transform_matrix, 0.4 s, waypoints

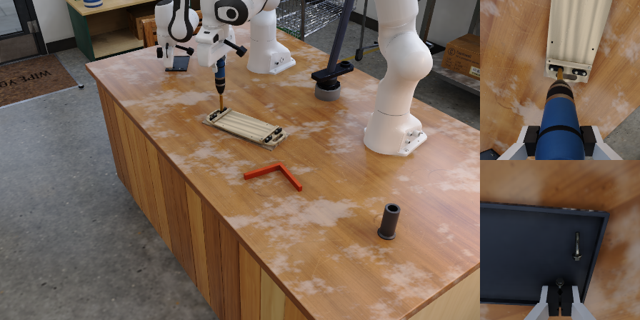R 408 -578 16, 1 -1 -100, 49 87 0, 2. L 430 -108 207, -2 4 -100, 87 49 1, 36. Camera 1173 1180 917, -43 -67 -60, -84 55 -2
right matrix: -0.869 0.494 0.013 0.408 0.494 0.869 -0.010 -0.578 -0.016 -0.003 -1.000 0.016; gripper: 0.002
left matrix: -0.493 0.870 -0.015 0.430 0.869 0.493 0.038 -0.108 0.041 0.005 -0.999 0.207; gripper: 0.036

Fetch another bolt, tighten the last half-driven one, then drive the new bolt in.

right matrix: -0.877 0.480 0.013 0.408 0.480 0.877 -0.010 -0.578 -0.016 -0.003 -1.000 0.017; gripper: 0.000
left matrix: -0.493 0.870 -0.014 0.431 0.869 0.494 0.037 -0.106 0.039 0.006 -0.999 0.206; gripper: 0.000
